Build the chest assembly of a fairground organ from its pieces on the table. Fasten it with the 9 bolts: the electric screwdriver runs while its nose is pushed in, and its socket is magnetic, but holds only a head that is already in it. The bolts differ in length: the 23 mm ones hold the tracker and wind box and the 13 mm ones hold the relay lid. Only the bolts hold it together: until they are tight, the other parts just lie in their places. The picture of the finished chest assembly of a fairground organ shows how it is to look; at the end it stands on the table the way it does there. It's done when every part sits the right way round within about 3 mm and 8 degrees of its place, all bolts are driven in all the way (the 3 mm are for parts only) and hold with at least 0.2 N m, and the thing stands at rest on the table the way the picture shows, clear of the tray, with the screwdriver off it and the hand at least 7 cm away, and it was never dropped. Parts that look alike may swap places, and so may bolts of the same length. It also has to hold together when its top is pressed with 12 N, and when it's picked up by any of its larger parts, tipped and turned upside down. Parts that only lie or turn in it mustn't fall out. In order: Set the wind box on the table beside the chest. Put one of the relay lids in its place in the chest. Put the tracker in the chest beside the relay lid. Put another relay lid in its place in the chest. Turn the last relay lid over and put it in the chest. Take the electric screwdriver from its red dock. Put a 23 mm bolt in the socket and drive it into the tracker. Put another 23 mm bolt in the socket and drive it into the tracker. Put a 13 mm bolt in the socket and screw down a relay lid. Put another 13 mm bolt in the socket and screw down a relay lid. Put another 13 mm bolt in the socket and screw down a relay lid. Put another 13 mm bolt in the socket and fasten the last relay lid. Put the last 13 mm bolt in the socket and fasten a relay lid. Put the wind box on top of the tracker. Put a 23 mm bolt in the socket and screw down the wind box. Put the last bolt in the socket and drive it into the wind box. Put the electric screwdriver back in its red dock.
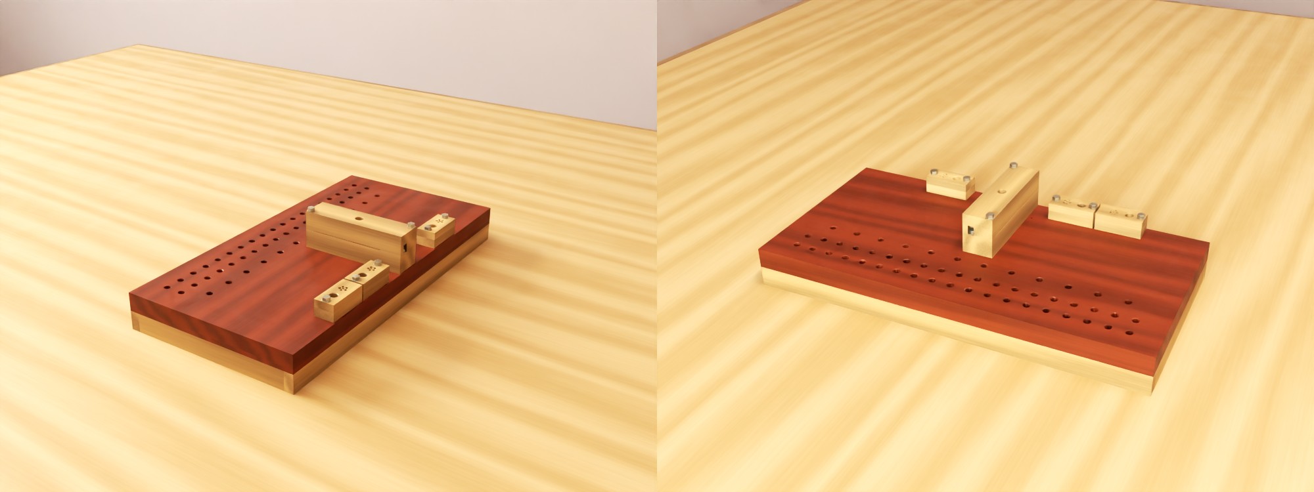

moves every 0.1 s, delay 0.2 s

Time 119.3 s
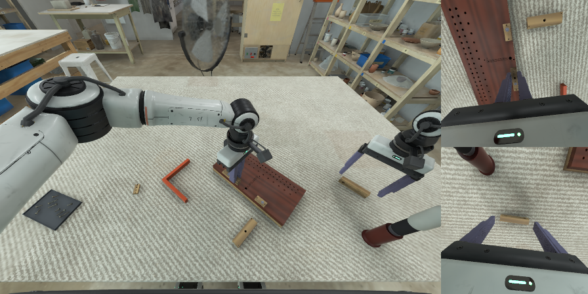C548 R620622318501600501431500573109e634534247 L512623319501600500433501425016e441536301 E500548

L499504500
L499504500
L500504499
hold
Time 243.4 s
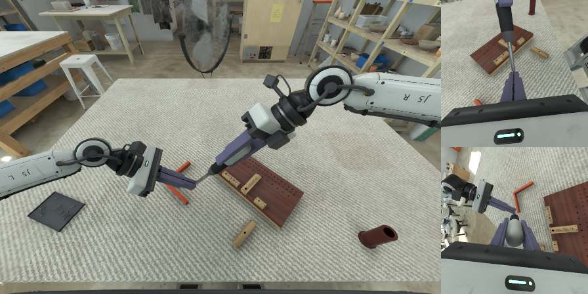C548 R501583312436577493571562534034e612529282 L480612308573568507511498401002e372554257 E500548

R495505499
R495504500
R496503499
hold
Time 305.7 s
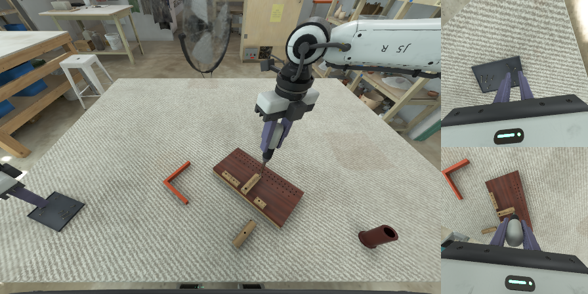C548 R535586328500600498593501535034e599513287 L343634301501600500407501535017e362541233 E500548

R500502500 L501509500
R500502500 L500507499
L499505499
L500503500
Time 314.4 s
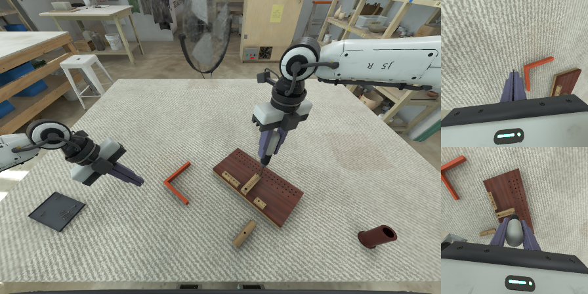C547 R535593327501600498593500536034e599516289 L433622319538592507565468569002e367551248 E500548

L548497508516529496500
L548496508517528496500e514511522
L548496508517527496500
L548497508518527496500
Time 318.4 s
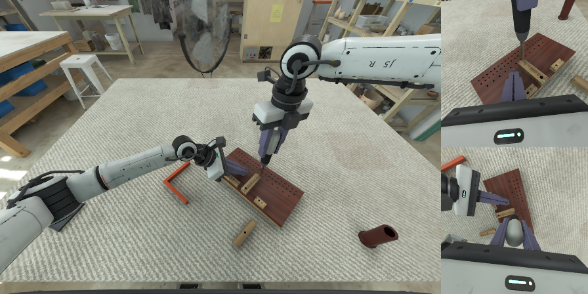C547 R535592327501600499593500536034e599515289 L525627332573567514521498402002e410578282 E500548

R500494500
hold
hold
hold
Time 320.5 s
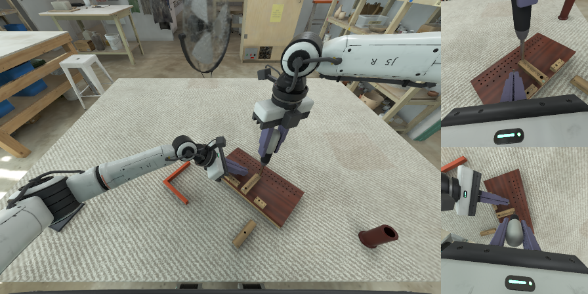C547 R535591327501600499593500536034e599515289 L525627332573567514521498402002e410578282 E500548

hold
hold
hold
hold
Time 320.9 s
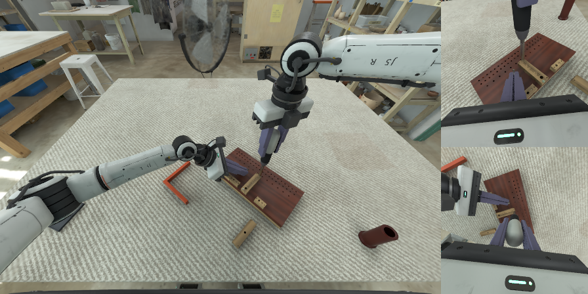C547 R535591327501600499593500536034e599515289 L525627332573567514521498402002e410578282 E500548

hold
hold
hold
R500500500
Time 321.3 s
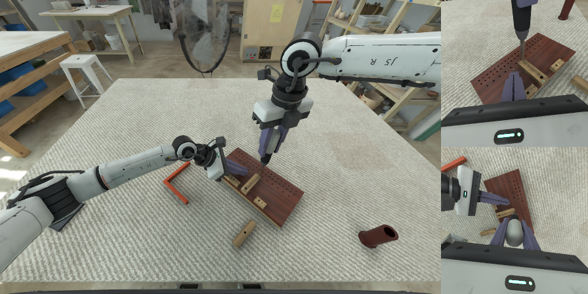C547 R535591327501600499593500536034e599515289 L525627332573567514521498402002e410578282 E500548

R500498500
hold
R500499500
R500501500
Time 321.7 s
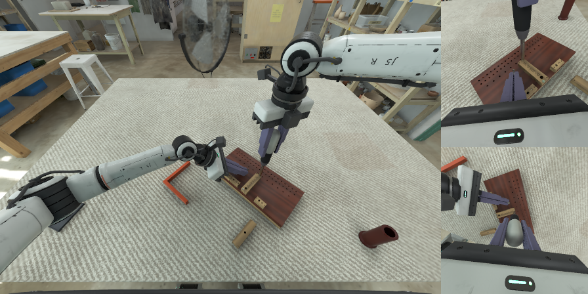C548 R535591327501600498593500536034e599515289 L525627332573567514521498402002e410578282 E500548

R500502500
hold
hold
hold
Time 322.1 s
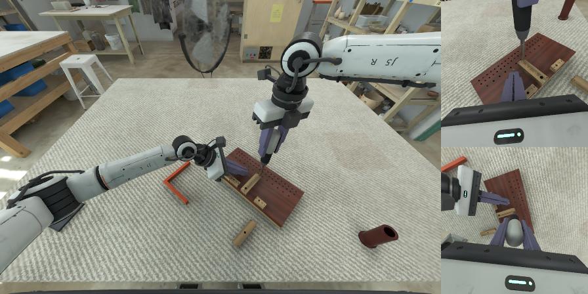C547 R535591327501600499593500536034e599515289 L525627332573567514521498402002e410578282 E500548

hold
hold
hold
hold
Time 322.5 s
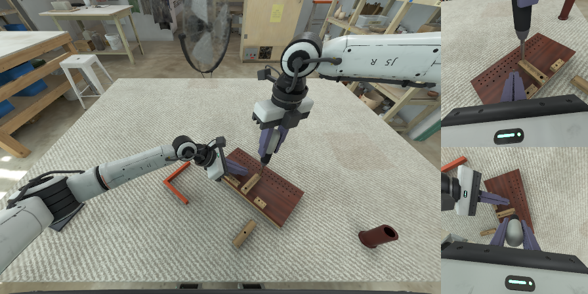C547 R535591327501600499593500536034e599515289 L525627332573567514521498402002e410578282 E500548

hold
hold
hold
R501500500
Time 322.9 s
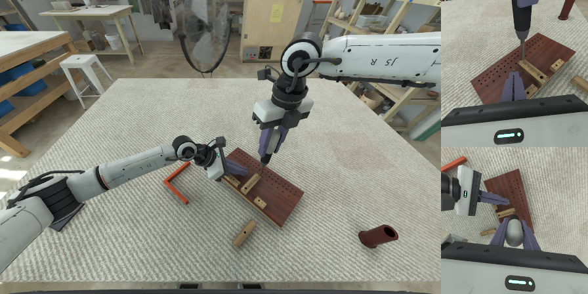C547 R535591327501600499593500536034e599515289 L525627332573567514521498402002e410578282 E500548

R501498500
hold
R500499501
R500501501
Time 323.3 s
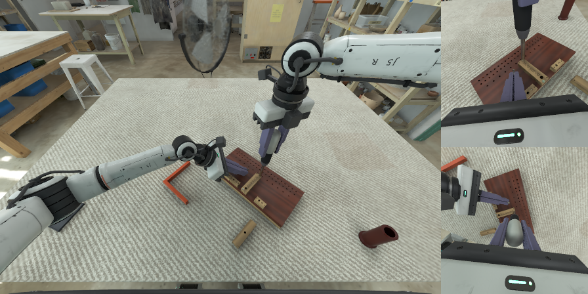C547 R535591327501600498593500536034e599515288 L525627332573567514521498402002e410578282 E500548

R500502500
hold
hold
hold
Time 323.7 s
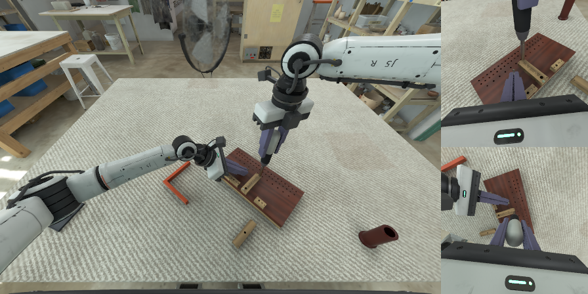C547 R535591327501600499593500536034e599515288 L525627332573567514521498402002e410578282 E500548

hold
hold
hold
hold
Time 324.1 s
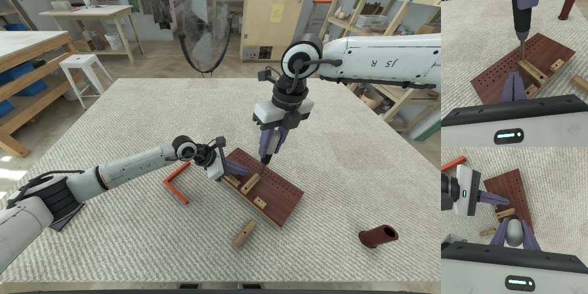C547 R535591327501600499593500536034e599515288 L525627332573567514521498402002e410578282 E500548

hold
hold
R500500500
R500501500
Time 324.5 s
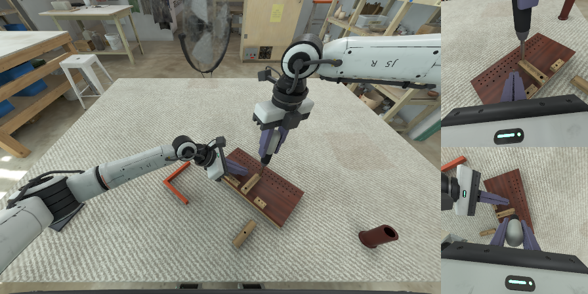C547 R535591327501600499593500536034e599515288 L525627332573567514521498402002e410578282 E500548

R500503500
R500504500
R500504500
R501504500
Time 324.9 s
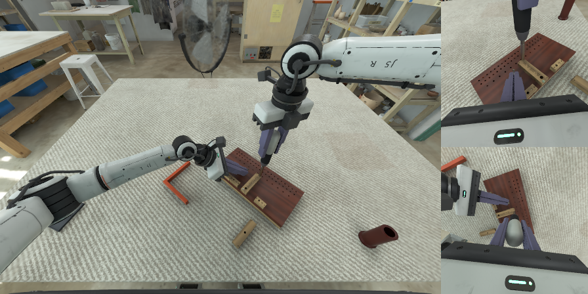C547 R535592327501600499593500536034e599516289 L525627332573567514521498402002e410578282 E500548

hold
hold
hold
R500504500
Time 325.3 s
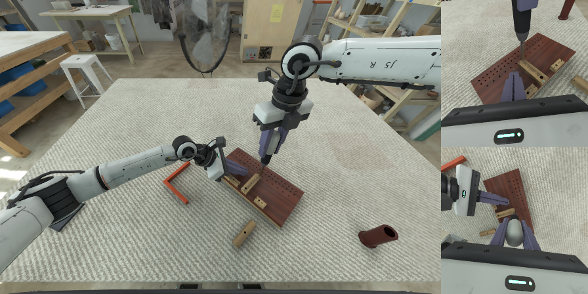C547 R535592327500600499593500536034e599516289 L525627332573567514521498402002e410578282 E500548

hold
R500503500
hold
hold
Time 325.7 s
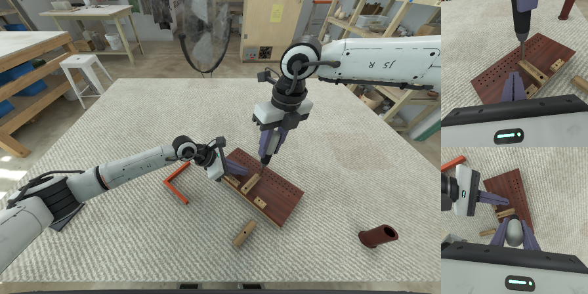C547 R535592327501600499593500536034e599516289 L525627332573567514521498402002e410578282 E500548

hold
hold
hold
hold
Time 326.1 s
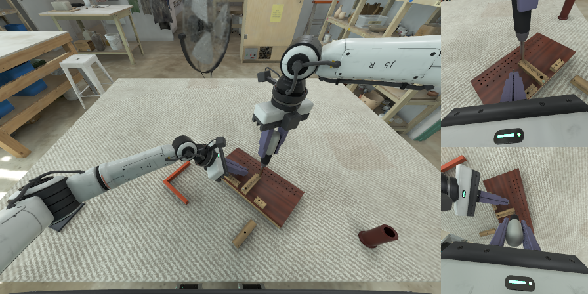C547 R535592327501600499593500536034e599516289 L525627332573567515521498402002e410578282 E500548

hold
hold
hold
hold
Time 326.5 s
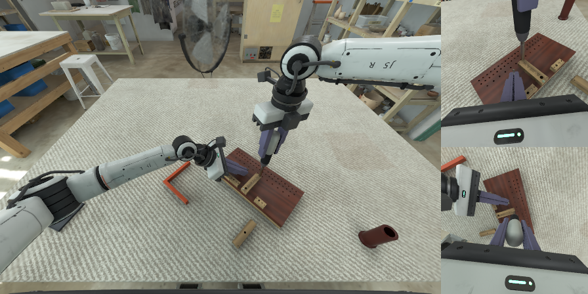C547 R535592327501600499593500536034e599516289 L525627332573567515521498402002e410578282 E500548

hold
hold
hold
hold
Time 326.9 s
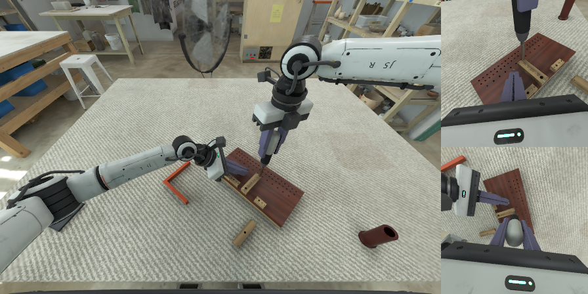C547 R535592327501600499593500536034e599516289 L525627332573567515521498402002e410578282 E500548

hold
hold
hold
hold
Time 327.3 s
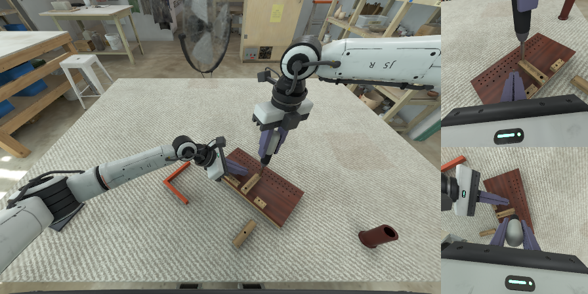C547 R535592327501600499593500536034e599516289 L525627332573567515521498402002e410578282 E500548

hold
hold
hold
hold
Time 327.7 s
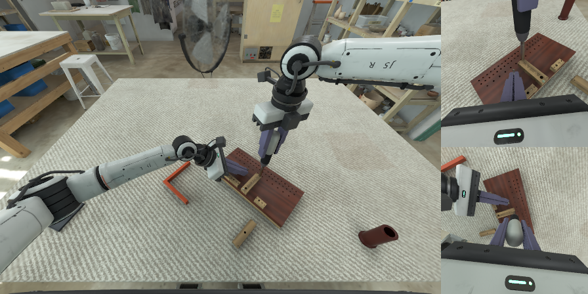C547 R535592327501600499593500536034e599516289 L525627332573567515521498402002e410578282 E500548

hold
hold
hold
hold
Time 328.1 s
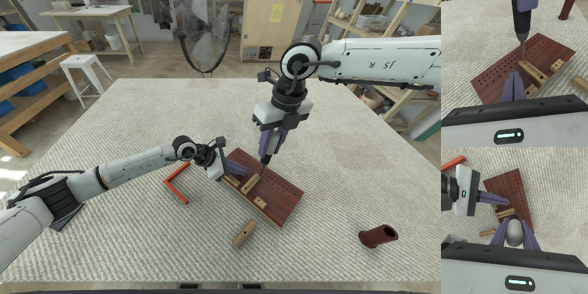C547 R535592327501600499593500536034e599516289 L525627332573567514521498402002e410578282 E500548

R500504501
R500505501
hold
R500505500
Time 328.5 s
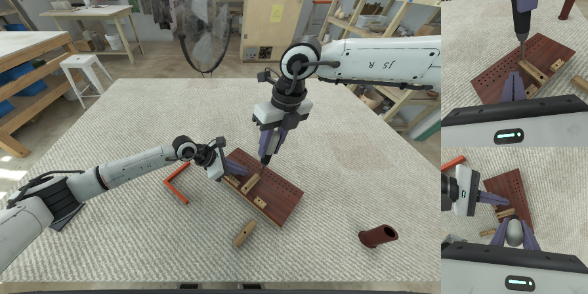C547 R535592328501600498593500536034e599516289 L525627332573567515521498402002e410578282 E500548

hold
hold
hold
hold
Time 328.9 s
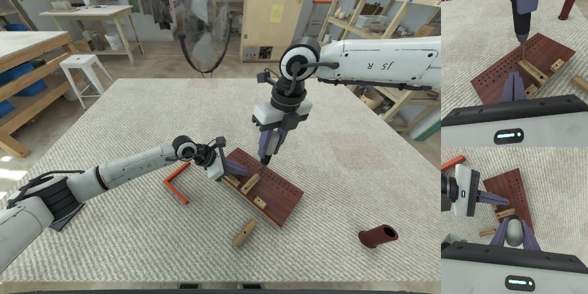C547 R535593328501600498593500536034e599516289 L525627332573567515521498402002e410578282 E500548

hold
hold
hold
R501505501
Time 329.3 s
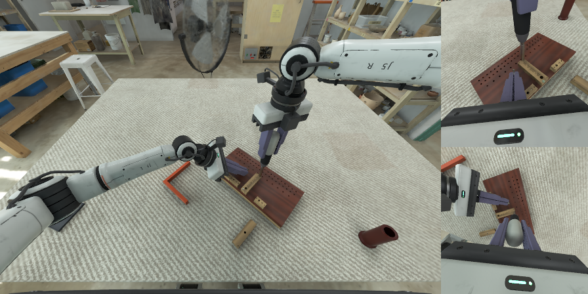C547 R535593327501600498593500536034e599516289 L525627332573567515521498402002e410578282 E500548

hold
R500504500
hold
hold
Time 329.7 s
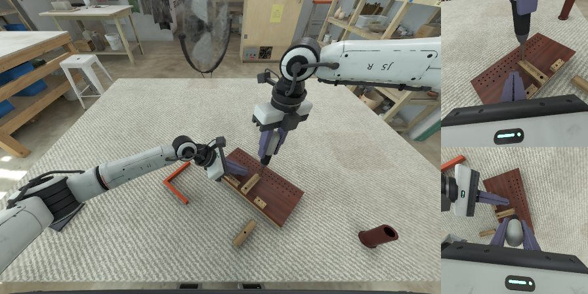C547 R535593328501600498593500536034e599516289 L525627332573567515521498402002e410578282 E500548

hold
hold
hold
R500504500
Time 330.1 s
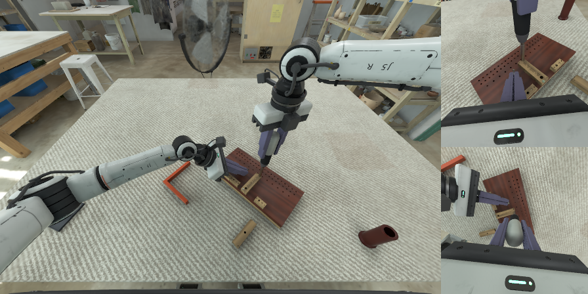C547 R535593327501600498593500536034e599516289 L525627332573567515521498402002e410578282 E500548

hold
hold
R501504501
hold
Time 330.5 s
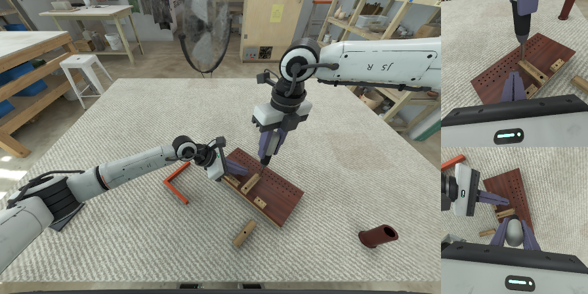C547 R535593327501600499593500536034e599516289 L525627332573567515521498402002e410578282 E500548

hold
hold
hold
hold
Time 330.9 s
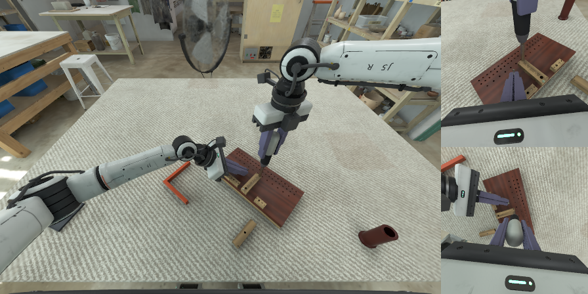C547 R535593328501600498593500536034e599516289 L525627332573567515521498402002e410578282 E500548

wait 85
R500503500500499500500
R500502500 L499502500
R500499500500498500500 L499499500
R501497500 L500495500
